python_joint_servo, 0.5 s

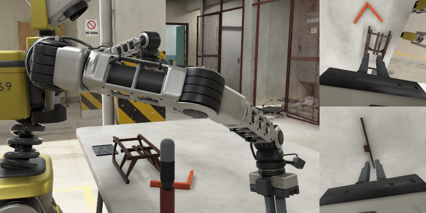R joints 80 33 -112 61 -96 66 19, 550 -307 31, 5 -20 -98, 25 -95 20, 17. L joints 86 52 -72 118 -85 104 -24, 380 200 272, 0 0 -100, -100 0 0, 21. Torso joints 423. Base. Camera 24 -956 447, 32 93 -16, 95 -32 0
right.servo_j([1.405, 0.579, -1.956, 1.072, -1.679, 1.143, 0.328])
right.gripper.move(0.017)
left.servo_j([1.498, 0.911, -1.257, 2.056, -1.490, 1.820, -0.423])
left.gripper.move(0.021)
torso.move(0.423)
base.move(0.000, 0.000, 0.000)

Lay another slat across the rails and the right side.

right.servo_j([1.372, 0.563, -1.955, 1.025, -1.680, 1.116, 0.309])
